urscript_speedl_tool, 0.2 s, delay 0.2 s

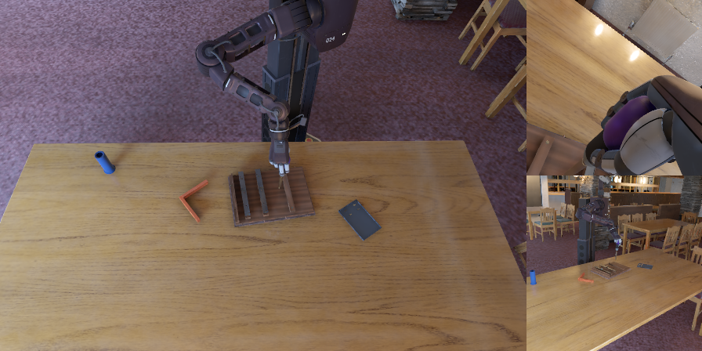R 89 926 606, 12 99 2, -6 3 -100, 21, tips 13 21 104, 20 53 104, 5 56 104, -8 36 47, -18 35 43. Base. Camera 1180, 1 85 52, 100 -2 0

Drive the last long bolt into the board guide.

speedl(in_tool([-0.082, 0.027, -0.001, 0.54, -0.27, -0.32]), a=5)
rq_move(235)
set_thumb([0.000, 0.000, 0.000])
set_index([0.000, 0.000, 0.000])
set_middle([0.000, 0.000, 0.000])
set_ring([0.000, 0.000, 0.000])
set_little([0.000, 0.000, 0.000])
set_base([0.000, 0.000, 0.00])
